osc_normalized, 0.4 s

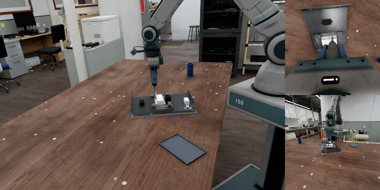R 318 -433 144, -6 -7 -100, -51 -86 10, 34. Base. Camera 864 394 497, -45 -80 -40, -85 52 -7

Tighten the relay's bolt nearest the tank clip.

[-0.034, -0.047, 0.015, 0.085, -0.074, -0.002, 1.00, 0.000, 0.000, 0.000]
